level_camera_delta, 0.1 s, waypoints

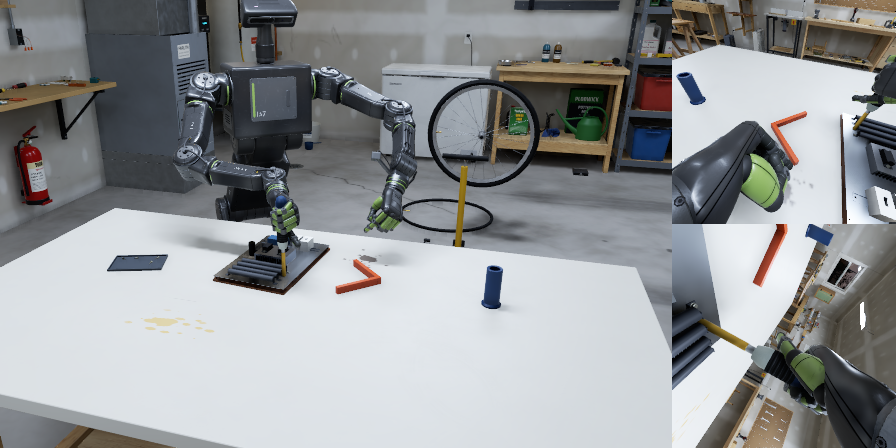R -162 558 1374, -45 27 -85, 89 5 -46, 0, tips 65 96 78, 21 30 71, 5 29 61, -11 28 56, -27 37 70. L 93 618 1562, -63 77 -9, -26 -10 96, 0, tips 21 -44 80, 17 -47 124, 6 -44 74, -10 -40 66, -22 -38 60. Base. Camera 1476, 0 36 93, 100 0 0

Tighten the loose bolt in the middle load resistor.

R499502501499500500501t500499502i500500498m500502498r500501497l500500497 L500501499500500500500t500500500i500500500m500500501r500500499l500500500 B500500500
